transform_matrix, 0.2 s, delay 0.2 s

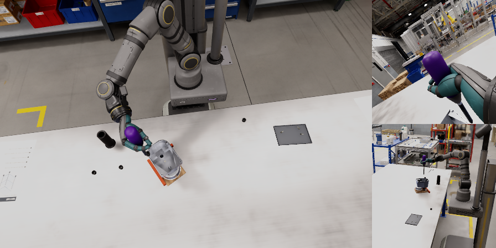R 518 -156 306, 44 87 -24, 89 -46 -5, 0, tips 13 38 103, 18 51 103, 4 41 104. Base. Camera 757 -41 870, -46 0 -89, 9 100 -4
matrix: 0.153 0.886 0.438 0.518 0.193 -0.461 0.866 -0.156 0.969 -0.048 -0.242 0.306; gripper: 0.000; thumb: 0.013 0.038 0.103; index: 0.018 0.051 0.103; middle: 0.004 0.041 0.104
base: 0.000 0.000 0.000

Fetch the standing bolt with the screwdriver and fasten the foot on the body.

matrix: 0.145 0.887 0.439 0.511 0.198 -0.461 0.865 -0.156 0.969 -0.039 -0.243 0.301; thumb: 0.012 0.042 0.102; index: 0.018 0.050 0.104; middle: 0.004 0.040 0.103
